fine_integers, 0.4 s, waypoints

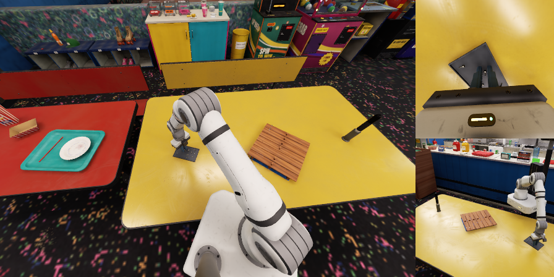R 355 495 16, -3 -8 -100, 95 -30 0, 12. Base. Head 22 55. Camera -10 177 785, 53 22 -82, 38 -92 0
35548,49471,1577,24935,18310,-1023,1154,0,0,0,3908,9588

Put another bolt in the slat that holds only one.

35597,49489,1652,24932,18299,-1066,1,0,1,2,3898,9583
